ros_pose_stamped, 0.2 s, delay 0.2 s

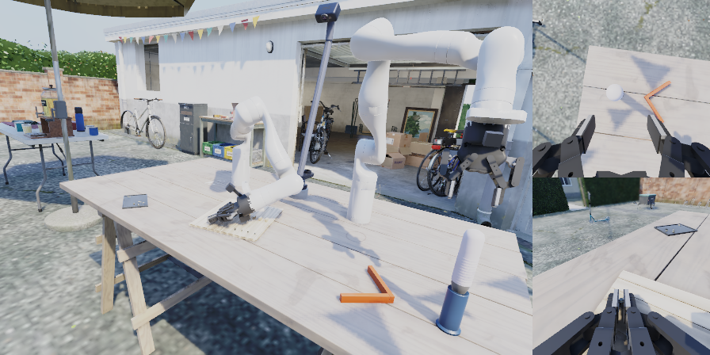R 518 -40 36, 61 -66 -43, -73 -68 0, 6. L 460 672 297, 34 5 -94, 14 -99 0, 71. Camera 1170 656 466, -78 -57 -27, -60 80 6
right_pose: {position: {x: 0.5179, y: -0.0403, z: 0.0364}, orientation: {x: 0.775, y: -0.339, z: 0.489, w: 0.212}}
right_gripper: {position: 0.0060}
left_pose: {position: {x: 0.4599, y: 0.6723, z: 0.2966}, orientation: {x: -0.983, y: -0.067, z: -0.172, w: 0.013}}
left_gripper: {position: 0.0706}

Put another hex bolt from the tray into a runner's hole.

right_pose: {position: {x: 0.5192, y: -0.0407, z: 0.0365}, orientation: {x: 0.775, y: -0.339, z: 0.489, w: 0.212}}
right_gripper: {position: 0.0000}
